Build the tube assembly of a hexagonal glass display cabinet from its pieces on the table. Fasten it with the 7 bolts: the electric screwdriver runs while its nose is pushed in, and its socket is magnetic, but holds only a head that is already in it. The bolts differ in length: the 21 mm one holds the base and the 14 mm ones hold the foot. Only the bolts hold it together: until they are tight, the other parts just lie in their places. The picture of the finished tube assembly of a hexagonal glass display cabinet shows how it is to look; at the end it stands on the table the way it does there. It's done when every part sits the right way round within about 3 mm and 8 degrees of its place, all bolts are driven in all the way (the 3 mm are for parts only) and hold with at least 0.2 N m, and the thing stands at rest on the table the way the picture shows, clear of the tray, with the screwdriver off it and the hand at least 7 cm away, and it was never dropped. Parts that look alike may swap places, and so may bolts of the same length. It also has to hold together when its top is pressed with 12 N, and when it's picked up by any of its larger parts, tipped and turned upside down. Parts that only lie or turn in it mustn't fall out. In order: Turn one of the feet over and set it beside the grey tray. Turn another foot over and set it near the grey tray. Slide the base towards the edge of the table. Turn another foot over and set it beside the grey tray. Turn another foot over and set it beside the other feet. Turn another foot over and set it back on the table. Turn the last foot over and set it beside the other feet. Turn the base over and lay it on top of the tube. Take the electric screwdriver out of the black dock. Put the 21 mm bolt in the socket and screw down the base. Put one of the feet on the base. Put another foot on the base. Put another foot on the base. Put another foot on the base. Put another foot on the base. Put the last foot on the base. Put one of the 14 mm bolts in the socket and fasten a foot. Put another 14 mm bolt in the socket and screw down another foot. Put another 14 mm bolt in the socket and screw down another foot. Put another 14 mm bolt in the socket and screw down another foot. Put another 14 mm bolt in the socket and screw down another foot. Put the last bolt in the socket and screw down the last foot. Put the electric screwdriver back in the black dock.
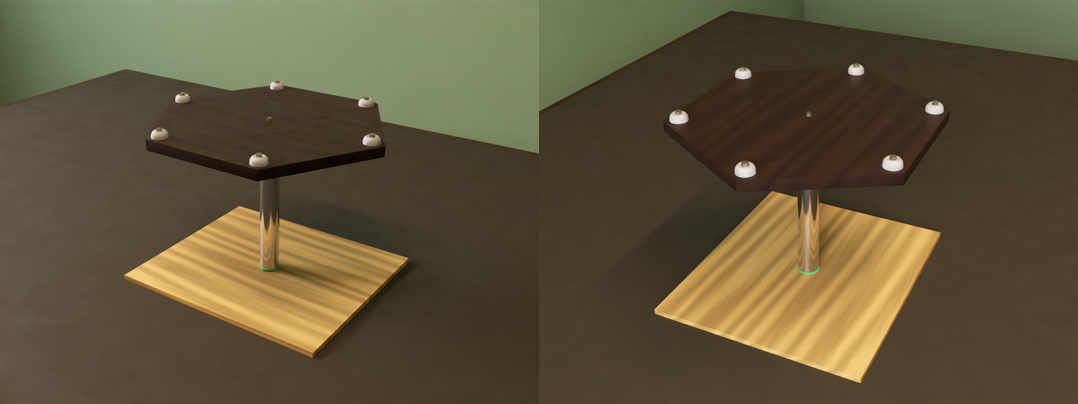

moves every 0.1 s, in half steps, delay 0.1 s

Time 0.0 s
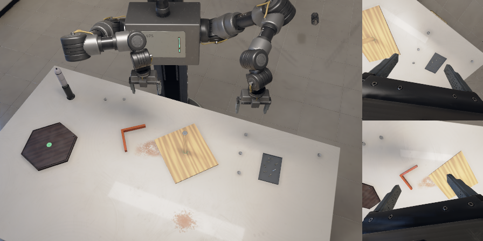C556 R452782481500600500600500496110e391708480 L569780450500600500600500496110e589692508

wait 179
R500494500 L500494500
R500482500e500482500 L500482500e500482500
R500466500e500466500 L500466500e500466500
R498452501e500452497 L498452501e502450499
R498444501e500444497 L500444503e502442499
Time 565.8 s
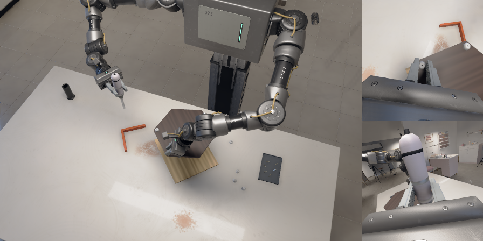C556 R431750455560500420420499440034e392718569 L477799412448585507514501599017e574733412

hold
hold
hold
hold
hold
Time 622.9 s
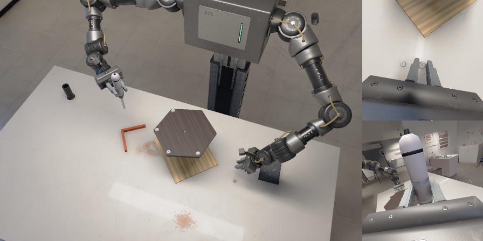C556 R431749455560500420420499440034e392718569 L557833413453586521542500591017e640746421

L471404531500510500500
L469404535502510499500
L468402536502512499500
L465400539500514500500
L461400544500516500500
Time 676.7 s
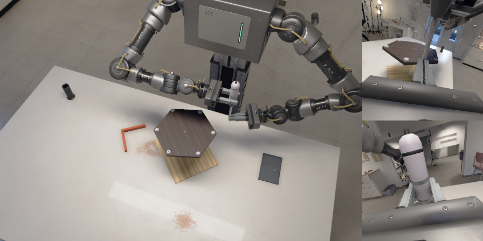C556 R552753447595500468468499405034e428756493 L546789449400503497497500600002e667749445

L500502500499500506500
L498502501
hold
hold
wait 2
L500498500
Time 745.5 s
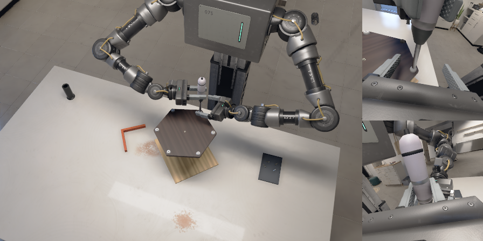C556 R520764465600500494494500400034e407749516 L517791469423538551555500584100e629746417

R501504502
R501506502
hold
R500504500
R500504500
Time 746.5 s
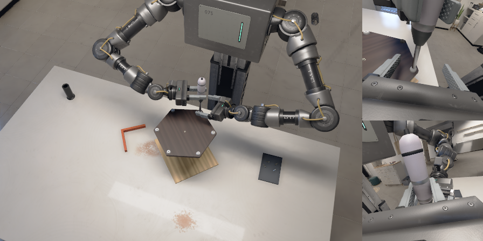C556 R520765465600500494494499400034e407749516 L517791469423538551555500584100e629746417

hold
hold
hold
hold
Re511530517
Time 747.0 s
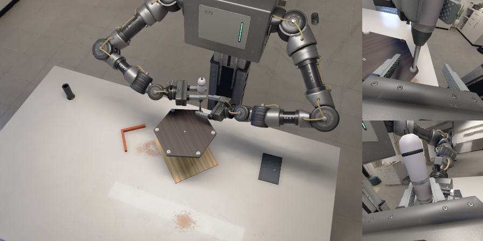C556 R520765465600500494494499400034e407749516 L517791469423538551555500584100e629746417

R500506500
hold
hold
hold
R500506500
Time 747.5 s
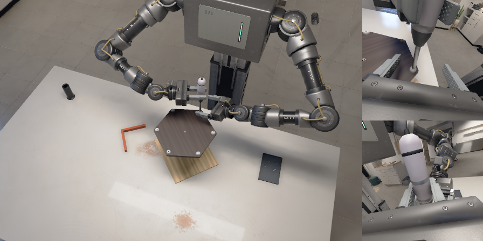C556 R520765465600500495495499400034e409753518 L517791469423538551555500584100e629746416

hold
hold
hold
R500506500
hold
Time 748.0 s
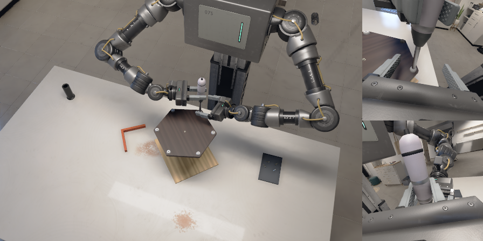C556 R520766465600500494494499400034e409753518 L517791469423538551555500584100e629746416

hold
R500506500
hold
R500506500
hold
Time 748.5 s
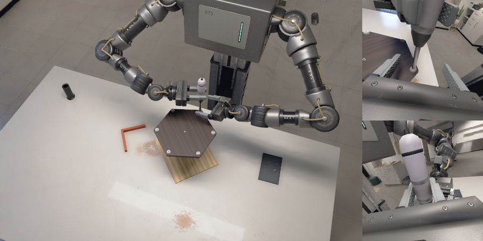C556 R520766465600500495495499400034e409753518 L517791469423538551555500584100e629746416

R500506500
hold
hold
R500506500
hold
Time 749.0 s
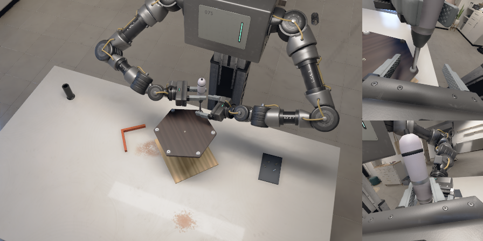C556 R520766465600500495495499400034e409753518 L517791469423538551555500584100e629746416

hold
hold
R500506500
hold
hold
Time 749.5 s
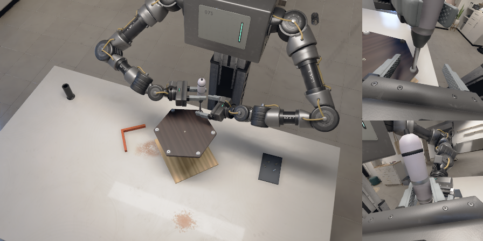C556 R520766465600500495495499400034e409753518 L517791469423538551555500584100e629746416

R500506500
hold
hold
hold
hold
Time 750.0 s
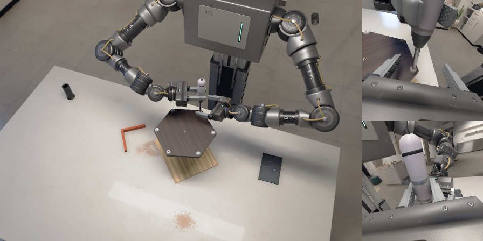C556 R520766465600500495495499400034e409753518 L517791469423538551555500584100e629746416

R501506502
hold
hold
R500506500
hold
hold
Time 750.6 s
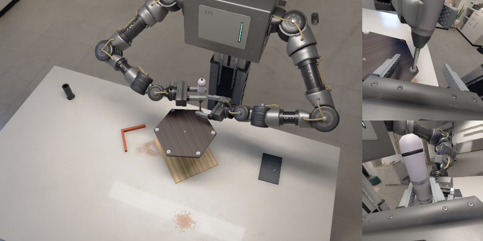C556 R520766465600500495495499400034e409753518 L517791469423538551555500584100e629746416

L502500499
L509496492e507488497
L520492486501500502460
L535486477501500502460
L549482468502500499460
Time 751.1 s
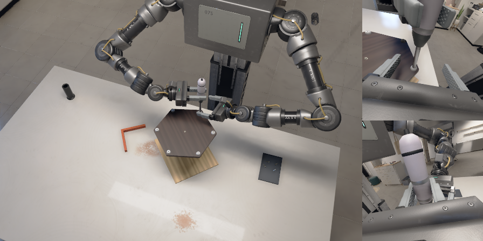C556 R520766465600500495495499400034e409753518 L519790467423538551555500584100e631744416

L561482461507496492460
L564488458513492484460
L558500464521486475460
L549510468526482466471
L540522473533476458500e521472501
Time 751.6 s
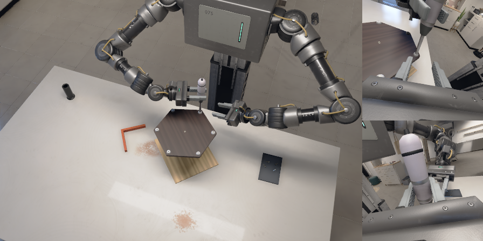C556 R520766465600500495495499400034e409753518 L533787458423541550549488586040e645735418

R500506500 L537528473538470454500
L537532473539466453500
L539534471536466453500
L537532473535466454500
L535532474533464455500
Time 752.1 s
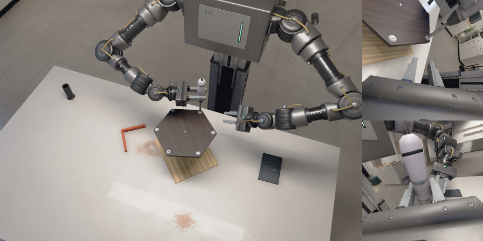C556 R520766465600500494494499400034e409753518 L543794451430554546515448584025e650730419

L534532475532460456500
L537532475530458458500
L540532473530458458500
L539532471529458459500e504486499
L537530473527456460500
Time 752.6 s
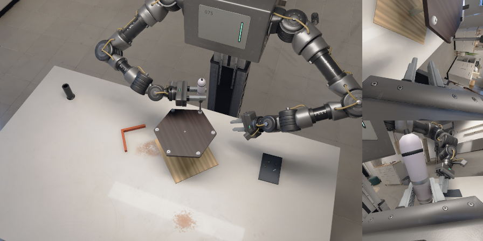C556 R520766465600500494494499400034e409753518 L552802445438568540465431563025e652728420

L538530474527454460500
L541530475527450460500
L540528473525450461500
L540528473521450462500
L537530473520450464500
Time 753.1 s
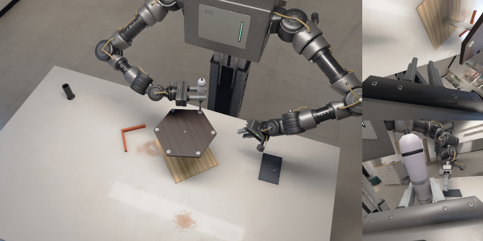C556 R520766465600500494494499400034e409752518 L562809438448579533424440523025e653726420

L537530473520446464500
L539530471519444466500
L540530473516444466500e497496497
L540530473516442466500
L537530473515442467500
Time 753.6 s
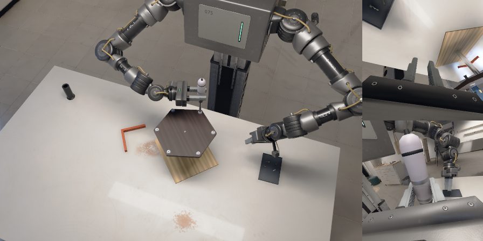C556 R520766465600500494494499400034e409752518 L572817432460588525410466475025e654726421

L538528474512444470500
L538530474510442471500
L540530473509440472500
L539528471507440474500
L539526471504440473500
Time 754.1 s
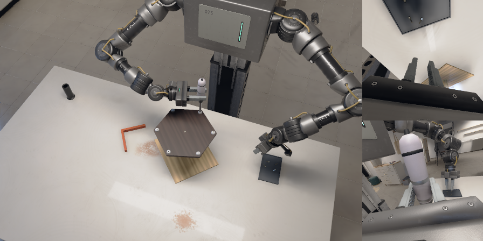C556 R520766465600500494494499400034e409752518 L581824425472595517429492430025e653727420

L539528471503438475500e493504495
L540530473503436475500
L540530473501434476500
L540530473498434478500
L540528476496438480500
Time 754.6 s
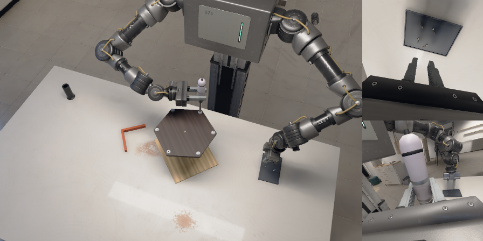C556 R520766465600500494494499400034e409753518 L591831418486599509477505403025e652729420

L538526477496440483500
L534530478495446484500
L529536479494452487500
L519538485495468491500
L512536490498480494500e486516499
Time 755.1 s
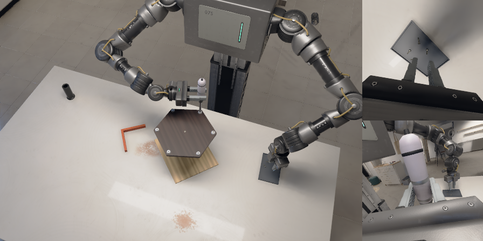C556 R520766465600500494494499400034e409753518 L600839412499600501526501404025e650733421

L505528493
L503518497
L498510501
hold
hold
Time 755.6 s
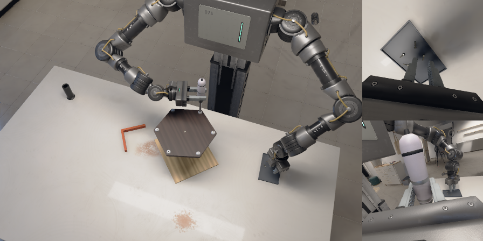C556 R520766465600500494494499400034e409753518 L602845411501600500535500406025e648736421

hold
hold
hold
hold
hold
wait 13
